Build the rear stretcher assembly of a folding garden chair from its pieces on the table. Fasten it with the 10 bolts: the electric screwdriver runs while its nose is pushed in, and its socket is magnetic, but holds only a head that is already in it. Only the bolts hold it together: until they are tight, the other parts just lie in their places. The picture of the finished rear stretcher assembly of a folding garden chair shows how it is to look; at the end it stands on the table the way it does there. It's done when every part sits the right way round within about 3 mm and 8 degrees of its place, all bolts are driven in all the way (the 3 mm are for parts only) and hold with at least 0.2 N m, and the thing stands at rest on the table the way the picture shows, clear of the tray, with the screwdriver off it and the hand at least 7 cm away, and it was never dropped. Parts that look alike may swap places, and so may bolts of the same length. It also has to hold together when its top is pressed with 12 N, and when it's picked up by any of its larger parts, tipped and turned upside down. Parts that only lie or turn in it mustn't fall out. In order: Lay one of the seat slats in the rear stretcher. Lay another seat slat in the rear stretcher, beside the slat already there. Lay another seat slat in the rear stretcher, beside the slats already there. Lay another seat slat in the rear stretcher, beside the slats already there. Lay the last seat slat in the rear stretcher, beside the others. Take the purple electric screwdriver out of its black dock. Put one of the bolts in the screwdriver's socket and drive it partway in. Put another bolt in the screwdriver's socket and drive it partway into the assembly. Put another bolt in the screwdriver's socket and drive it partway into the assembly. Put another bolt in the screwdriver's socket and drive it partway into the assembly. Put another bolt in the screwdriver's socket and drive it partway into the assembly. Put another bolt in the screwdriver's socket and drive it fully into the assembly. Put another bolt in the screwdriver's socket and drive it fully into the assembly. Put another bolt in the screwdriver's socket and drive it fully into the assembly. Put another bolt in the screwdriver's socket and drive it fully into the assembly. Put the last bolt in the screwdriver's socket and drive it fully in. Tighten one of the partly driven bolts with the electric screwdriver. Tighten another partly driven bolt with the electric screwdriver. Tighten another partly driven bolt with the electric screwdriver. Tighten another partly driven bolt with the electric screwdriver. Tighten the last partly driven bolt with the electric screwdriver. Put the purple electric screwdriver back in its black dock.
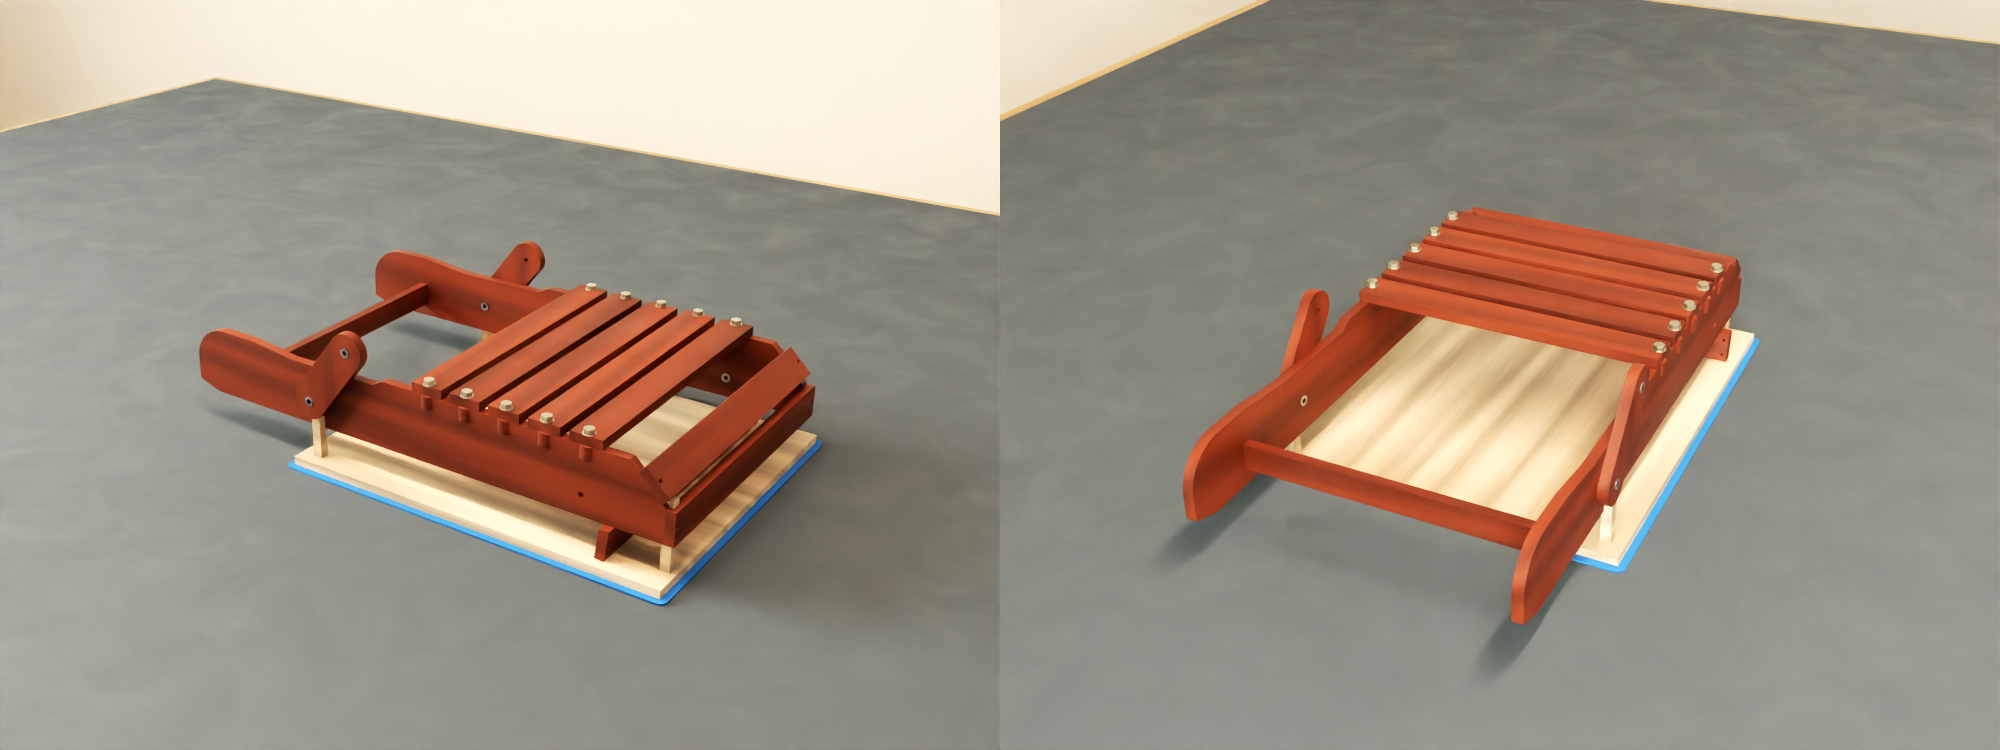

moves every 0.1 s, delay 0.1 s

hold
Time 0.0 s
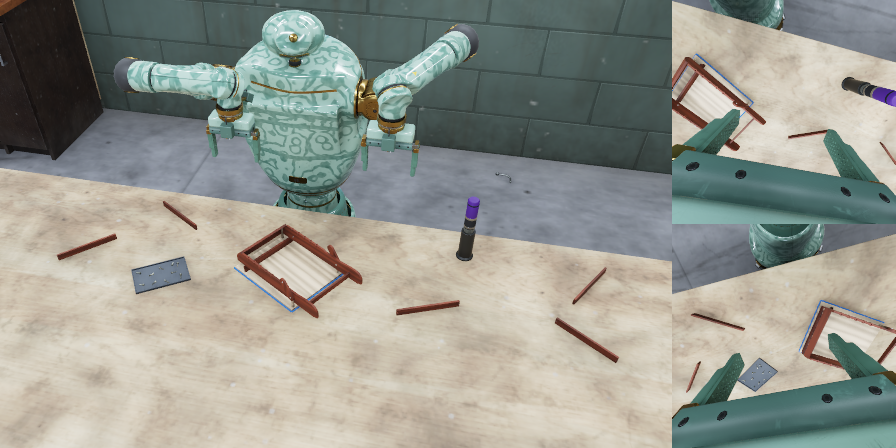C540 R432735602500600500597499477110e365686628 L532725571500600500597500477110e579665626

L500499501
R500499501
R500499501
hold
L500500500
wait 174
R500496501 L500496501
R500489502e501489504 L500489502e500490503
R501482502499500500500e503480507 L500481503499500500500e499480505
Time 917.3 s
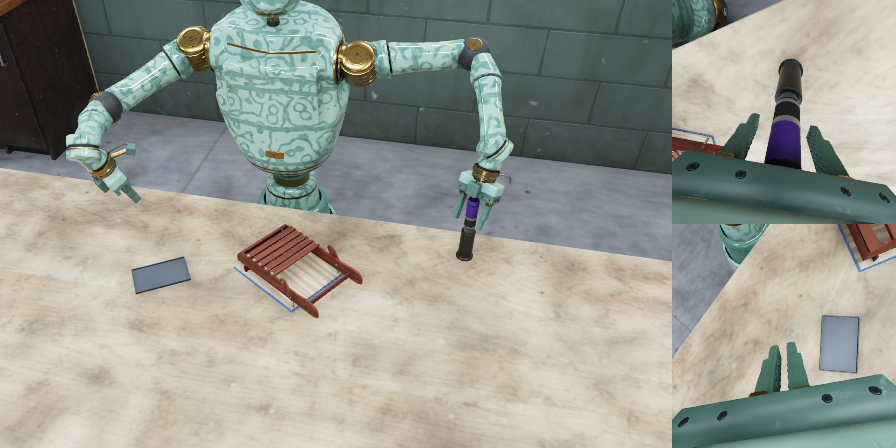C540 R364755584534591525559500419010e336718640 L587768570476593474572500431064e594682648

L500498501
L502491503
L505482506
L506474508500500500505e500494515
L506469509500500500511
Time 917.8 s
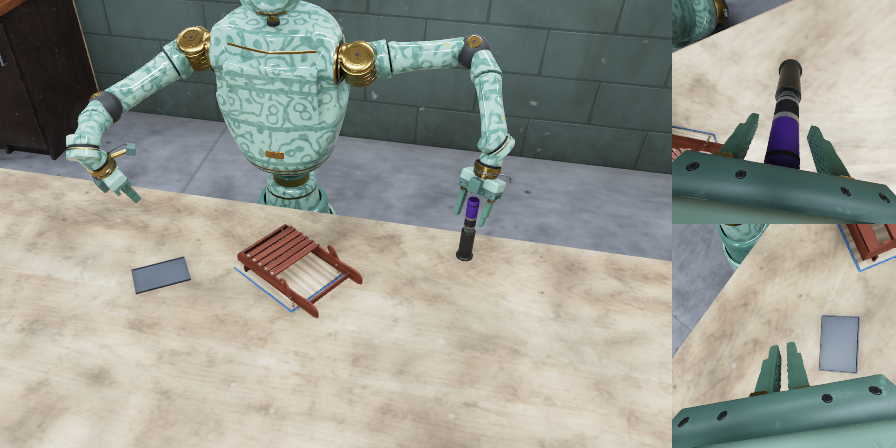C540 R364755584534591525559500419010e336718640 L588764571476593474573500431064e594681650

L506467508
L506467507501500500505
L505472506
L503481504
L502490502
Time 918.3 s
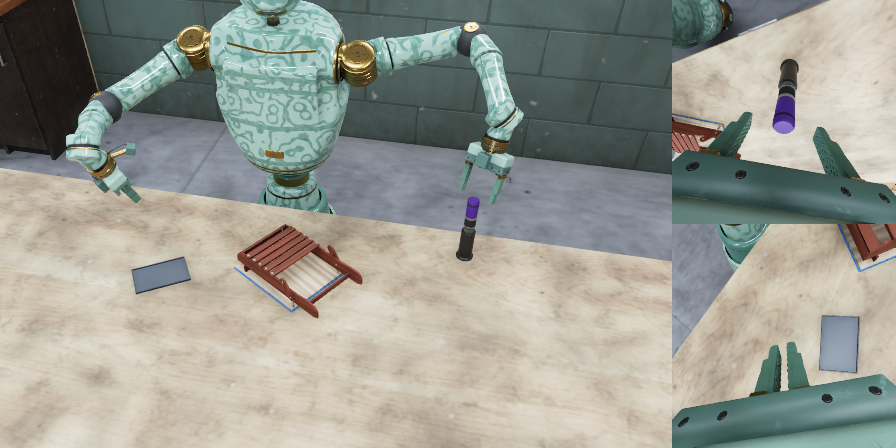C540 R364755584534591525559500419010e336717640 L592747575476594474573500431080e593676658

hold
hold
hold
hold
hold
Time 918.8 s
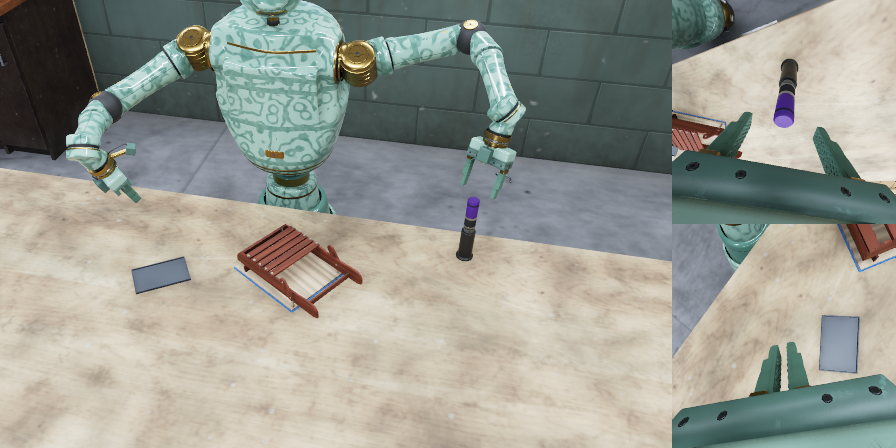C540 R364755584534591525559500419010e336717640 L592745576476594475573500431080e592675658

hold
hold
hold
hold
hold
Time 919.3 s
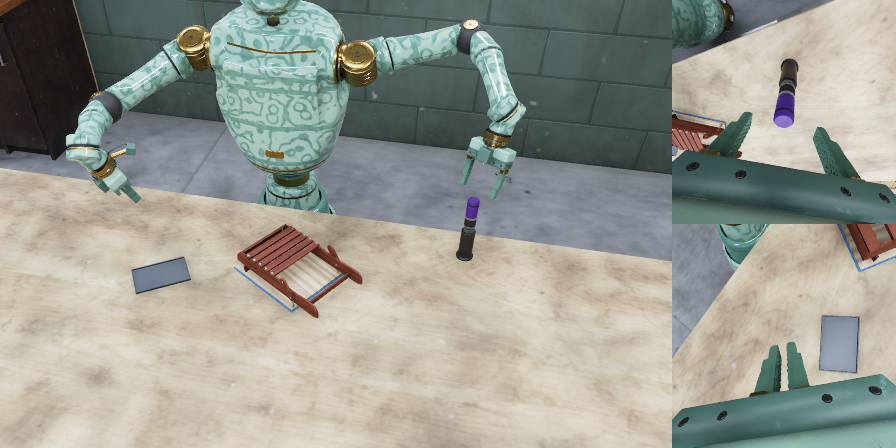C540 R364755584534591525559500419010e336717640 L592745576476594474573500431080e592675658

done
